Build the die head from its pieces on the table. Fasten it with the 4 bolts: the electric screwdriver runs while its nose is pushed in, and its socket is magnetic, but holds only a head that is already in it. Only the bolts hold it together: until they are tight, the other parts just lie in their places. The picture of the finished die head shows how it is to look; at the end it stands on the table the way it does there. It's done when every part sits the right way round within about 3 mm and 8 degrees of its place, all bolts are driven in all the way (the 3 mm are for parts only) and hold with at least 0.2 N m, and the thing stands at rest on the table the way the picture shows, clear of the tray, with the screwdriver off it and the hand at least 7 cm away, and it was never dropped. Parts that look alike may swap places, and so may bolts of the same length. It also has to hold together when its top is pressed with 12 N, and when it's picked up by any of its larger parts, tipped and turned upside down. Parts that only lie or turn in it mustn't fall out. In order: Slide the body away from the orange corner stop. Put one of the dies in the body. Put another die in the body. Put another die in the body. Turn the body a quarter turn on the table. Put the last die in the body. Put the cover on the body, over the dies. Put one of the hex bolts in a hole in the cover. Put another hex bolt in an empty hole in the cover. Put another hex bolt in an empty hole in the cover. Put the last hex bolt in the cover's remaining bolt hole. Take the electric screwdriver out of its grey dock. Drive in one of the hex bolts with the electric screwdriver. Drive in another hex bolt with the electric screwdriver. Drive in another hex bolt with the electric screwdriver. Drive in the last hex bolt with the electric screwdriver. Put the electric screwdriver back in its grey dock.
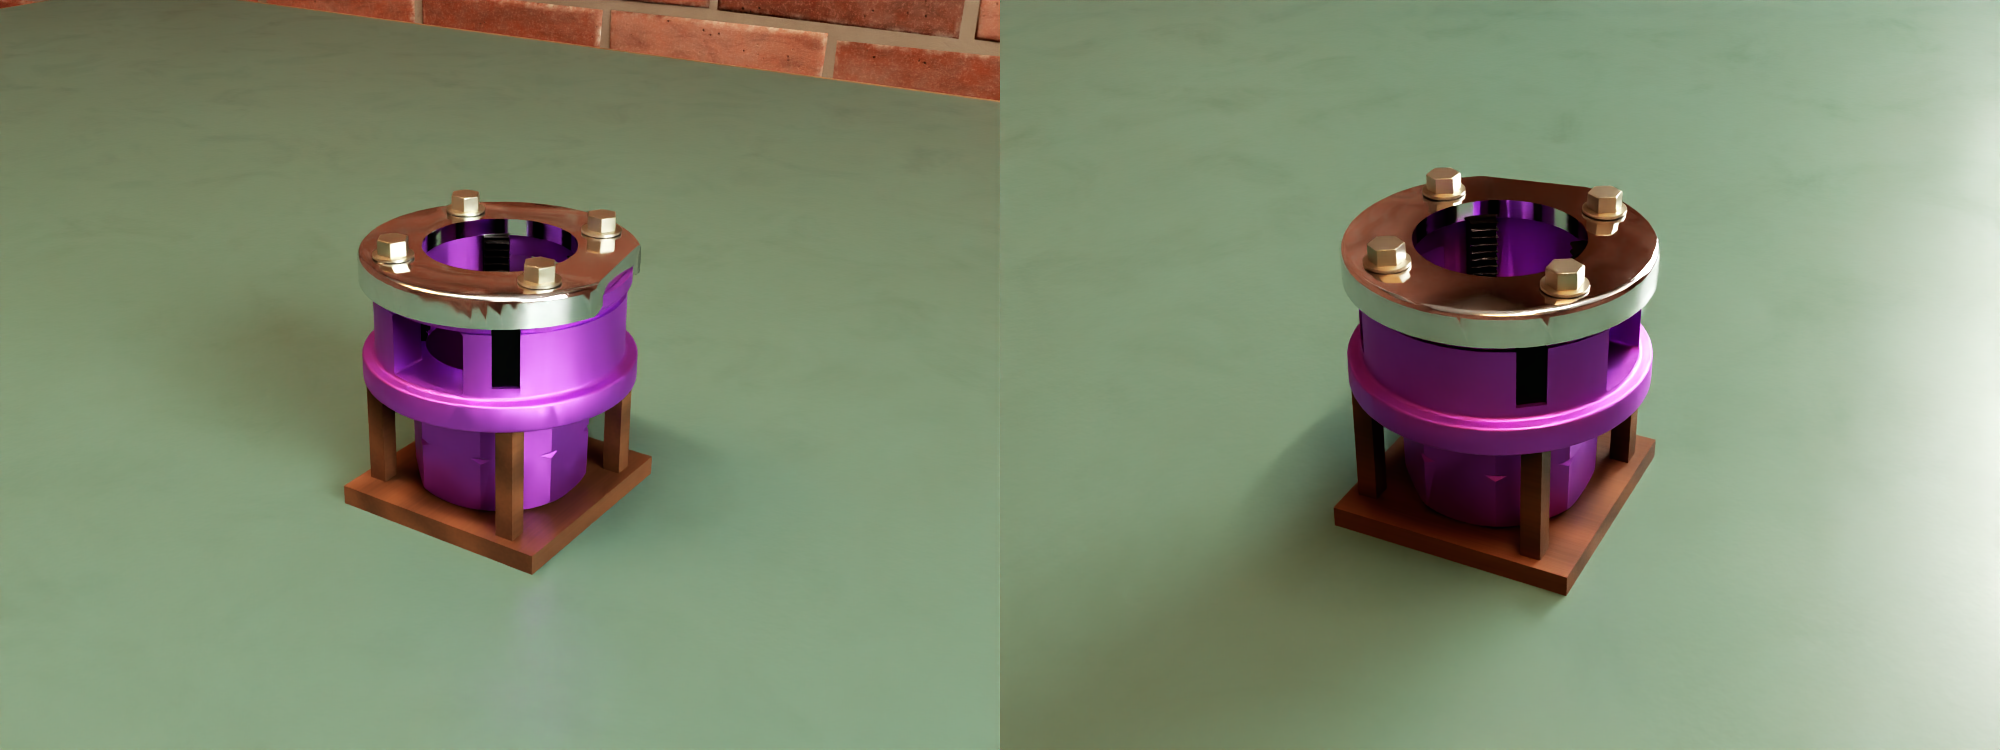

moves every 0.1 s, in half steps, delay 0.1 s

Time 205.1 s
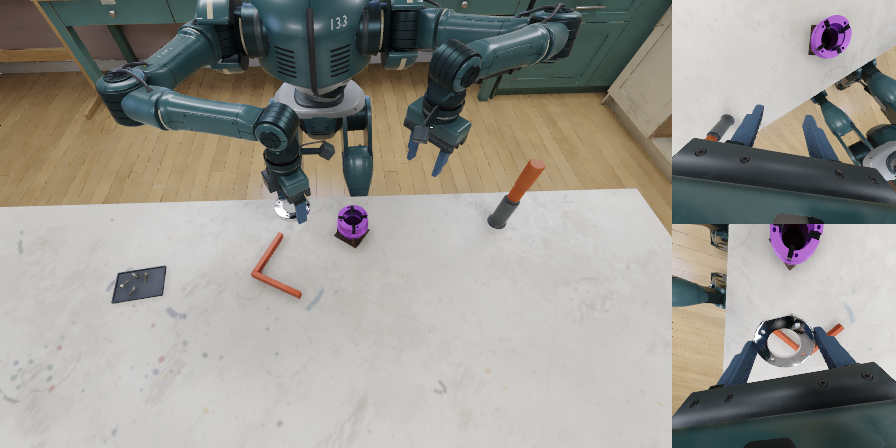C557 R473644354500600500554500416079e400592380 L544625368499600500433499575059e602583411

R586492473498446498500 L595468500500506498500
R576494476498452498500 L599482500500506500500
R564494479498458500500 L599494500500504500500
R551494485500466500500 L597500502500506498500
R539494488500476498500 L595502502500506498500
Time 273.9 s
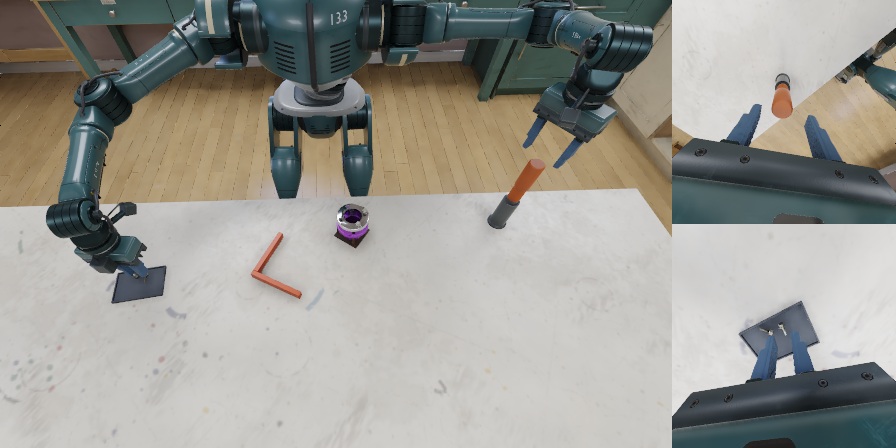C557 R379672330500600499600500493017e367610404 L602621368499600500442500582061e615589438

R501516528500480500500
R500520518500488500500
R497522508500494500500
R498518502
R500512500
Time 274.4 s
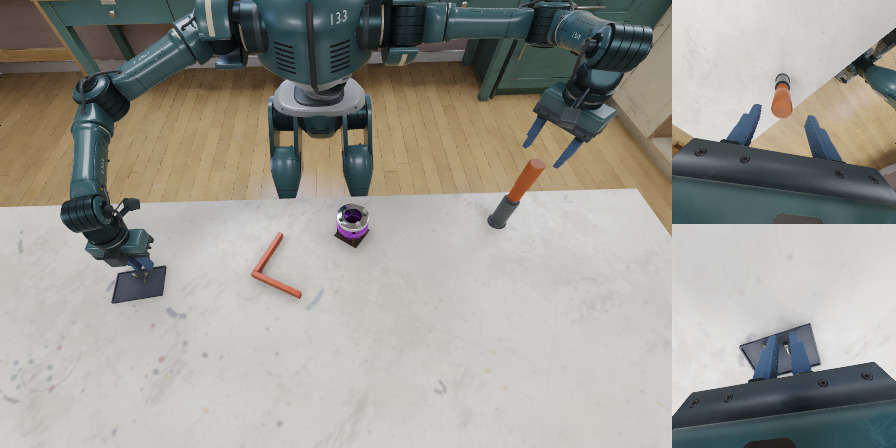C557 R379677335500600499600500506016e363612409 L602621368499600500442500582061e615589438

R502508500
R502508500
R500506500
R498504498
R500502496
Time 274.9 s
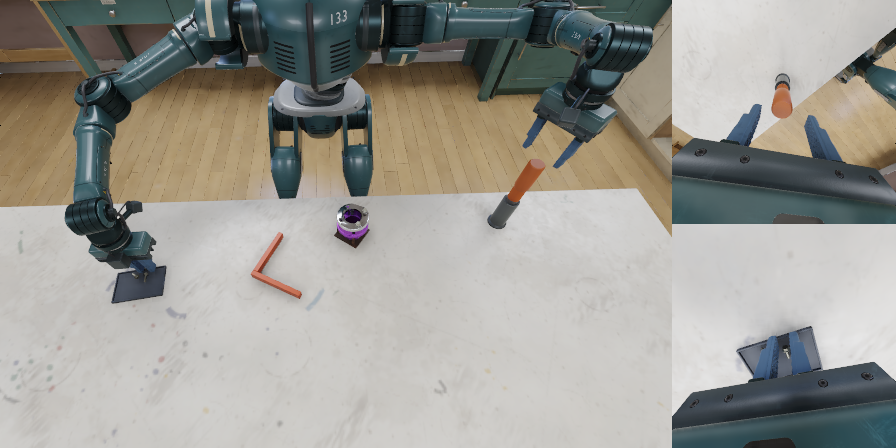C557 R379679335500600499600500506016e364613409 L602621368499600500442500582061e615589438

R501500494
R499500492
R499500492
R499500494
R497500494
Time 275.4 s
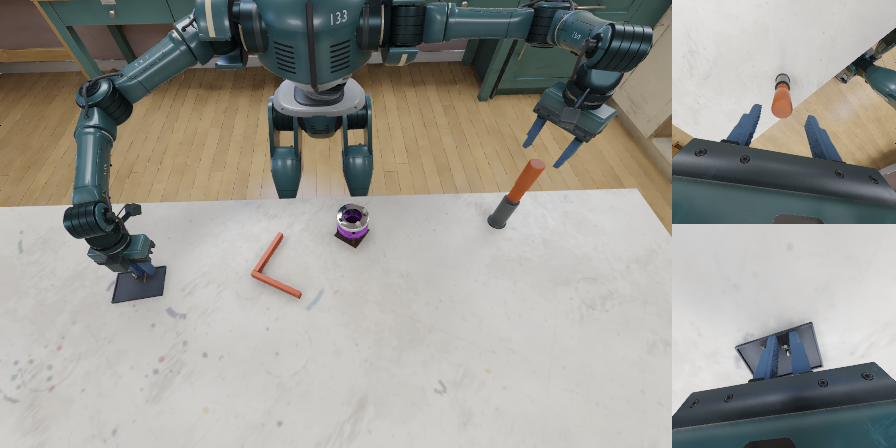C557 R379680334500600499600500505016e365613407 L602621368499600500442500582061e615589438

hold
hold
hold
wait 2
R502498500
hold
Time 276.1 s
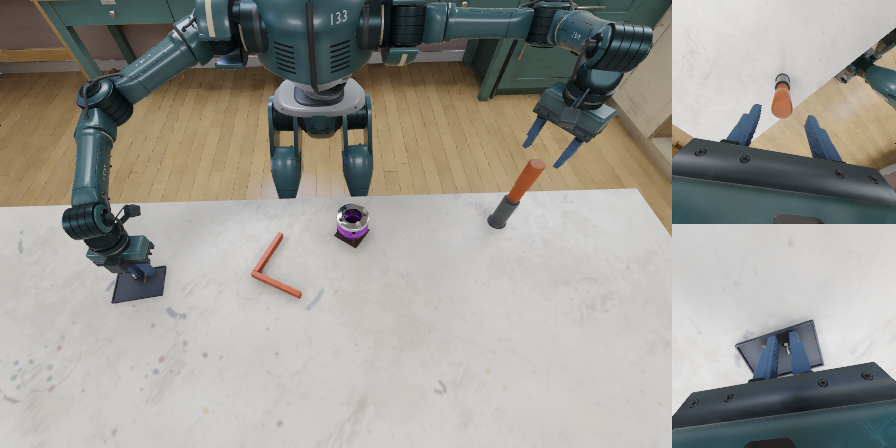C557 R379679333500600499600500505016e365613407 L602621368499600500442500582061e615589438

R502498500
R502500500
hold
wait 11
R502502500
hold
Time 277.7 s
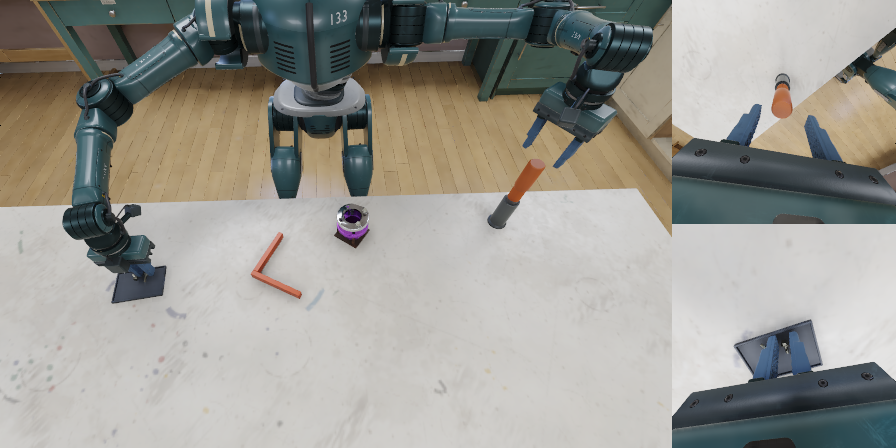C557 R379679333500600499600500505016e365613407 L602621368499600500442500582061e615589438

hold
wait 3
R500500500500500500483
hold
hold
hold
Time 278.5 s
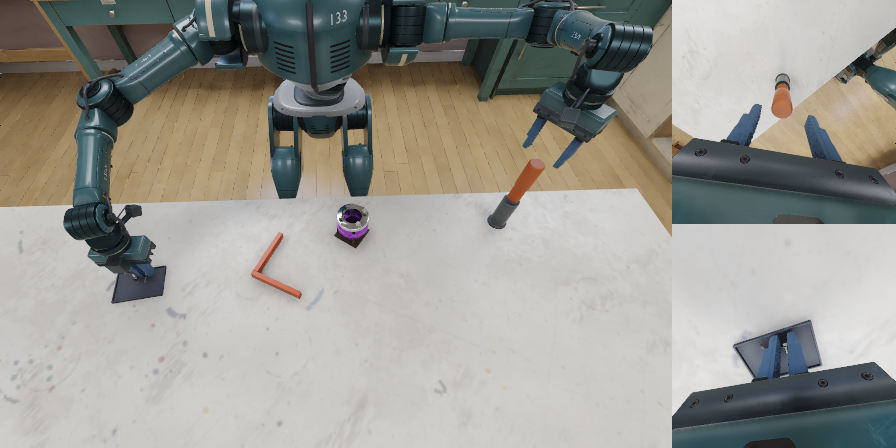C557 R379680333500600499600500505011e366613406 L602621368499600500442500582061e615589438

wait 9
R500496500
R500476498500504498500
R500450496502510496500
R514428501503520494500
R533420509503530492500
R564440517505534489500
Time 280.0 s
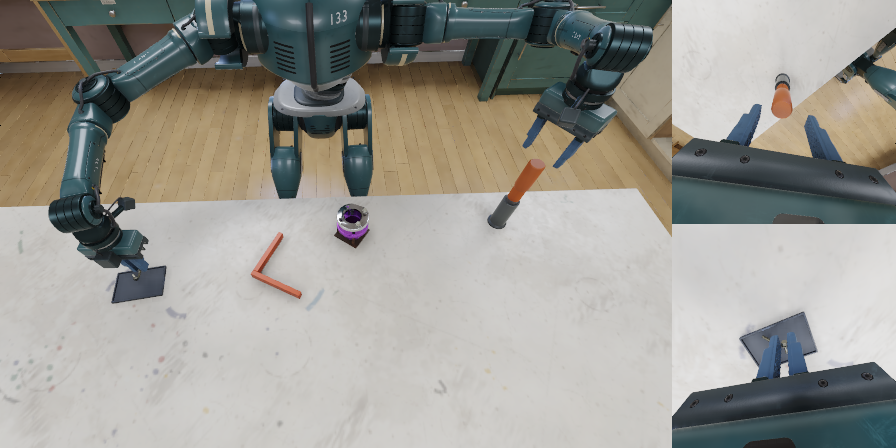C557 R380670333503600500600497497011e365610406 L602621368499600500442500582061e615589438

R591468521507534489500
R601490524507532489500e507498491
R597498524507532489500
R597500524507532489500
R601500524509532489500
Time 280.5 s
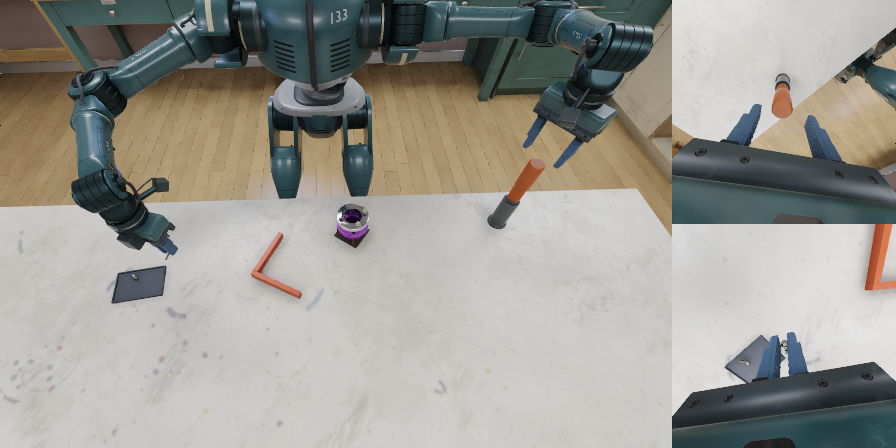C557 R403661338513599502593489466011e365608406 L602621368499600500442500582061e615589438

R605500521509532491500
R605500521509530491500
R607502523509530491500
R607502525509532491500
R606500529511532491500
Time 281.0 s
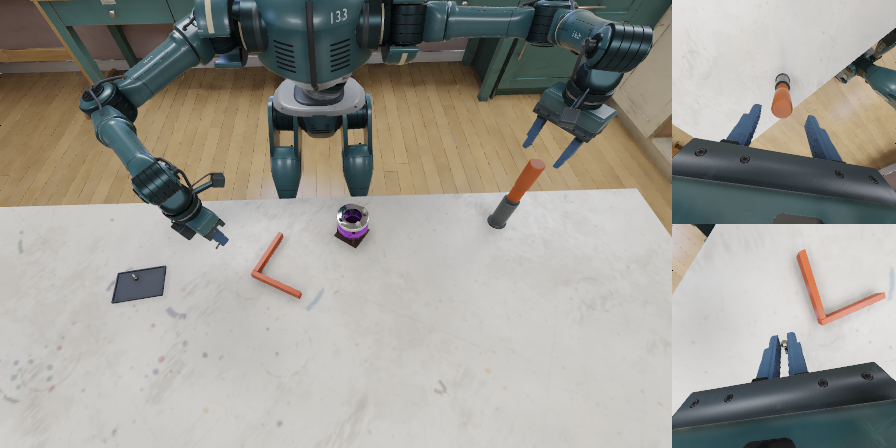C557 R431661344522597505578485440011e372612400 L602621368499600500442500582061e615589438

R604494529513530489500
R601490528512528485500
R599486526514528480500
R601484526518526476500e530516481
R605482525521524472500
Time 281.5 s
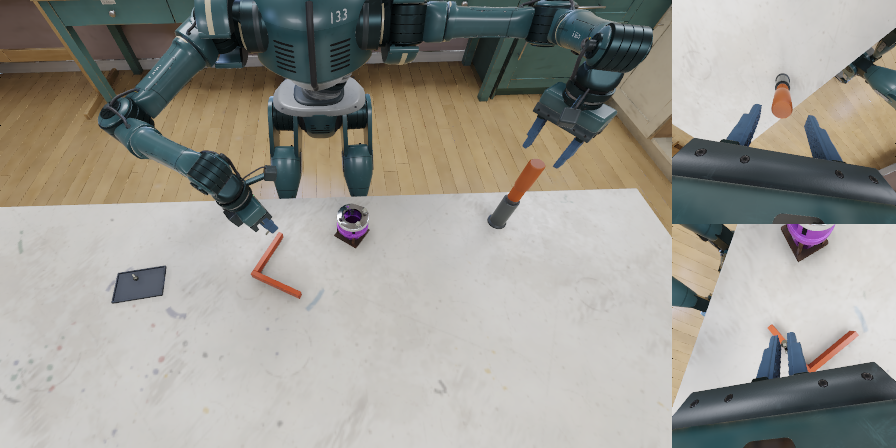C557 R460659352536593509556486418011e381617393 L602621368499600500442500582061e615589438

R605482525521522470500
R599482526521520470500
R587482523519518474500
R572484517518516476500
R558488512514512480500
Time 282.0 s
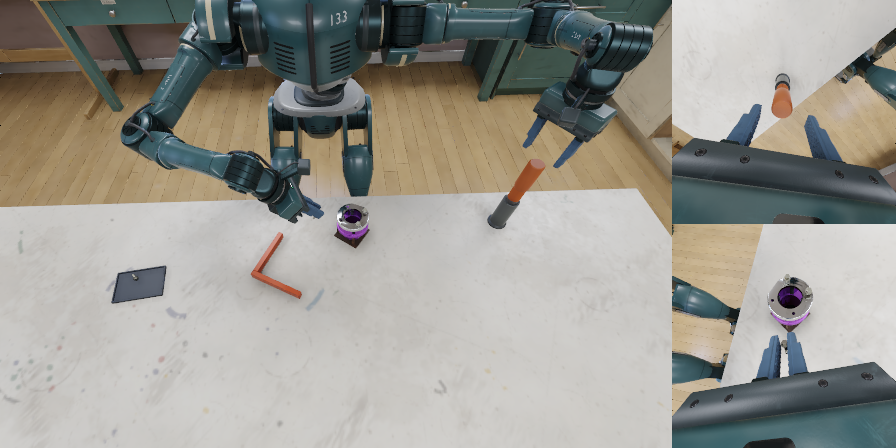C557 R489654359563576516534492406011e392625390 L602621368499600500442500582061e615590437

R543490510511508487500
R525494507507504493500
hold
hold
hold
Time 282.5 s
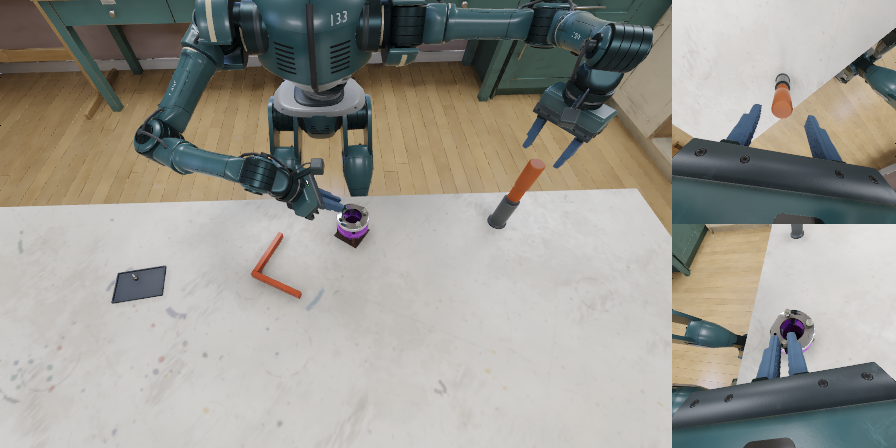C557 R497652361570569518528497404011e395627389 L602621368499600500442500582061e615590437

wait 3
R507502507
R520506520
R531510529
R535510530
R531512523
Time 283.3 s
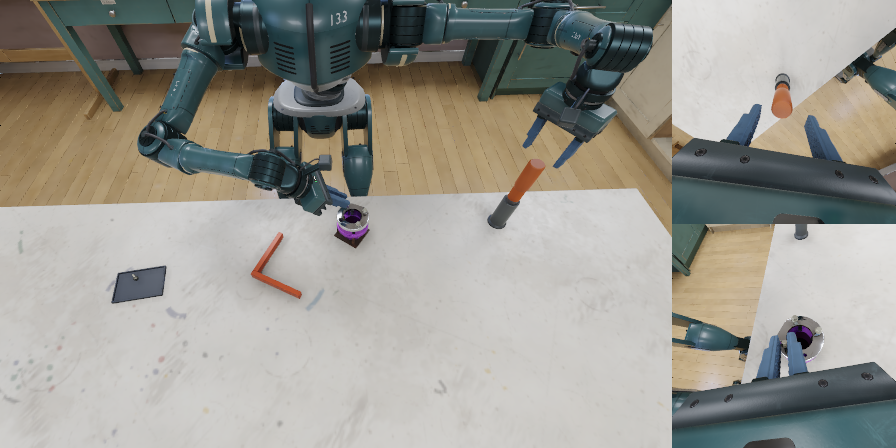C557 R502654366570569518528496404011e397629389 L602621368499600500442500582061e615590437

R520518514
R511516507
R504508502
hold
hold
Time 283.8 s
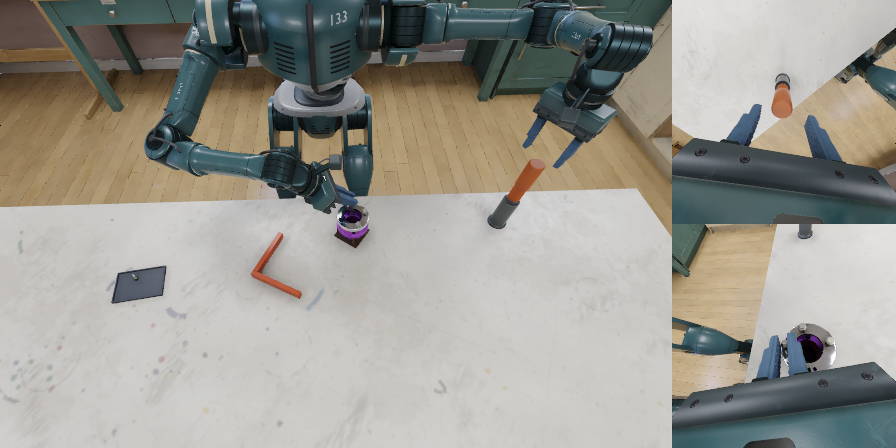C557 R505657368570569518528496404011e399631389 L602621368499600500442500582061e615590437

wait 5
R498500500
R498502500
R500504500500500496500
R500502500501500492500
R498500500504500483500
R496502500507500475500
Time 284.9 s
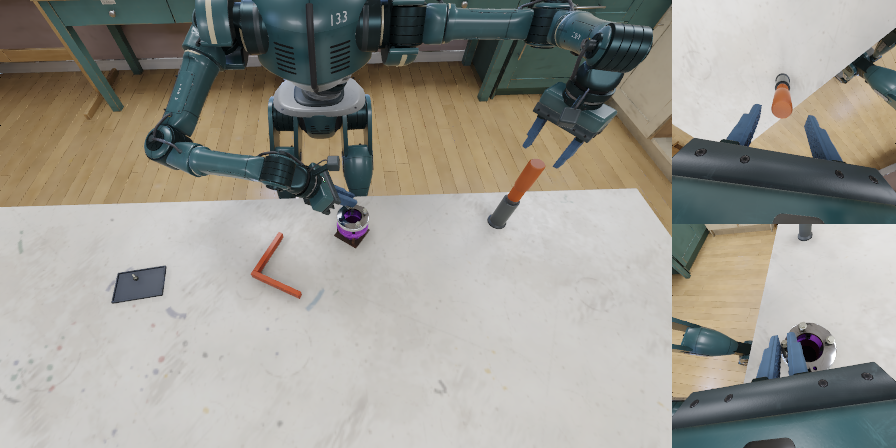C557 R505657368572567518528496404011e398632390 L602621368499600500442500582061e615590437

R496502500509500471500
R496502500509500471500
R496502500509500471500
R496502500507500473500
R498504500507500475500
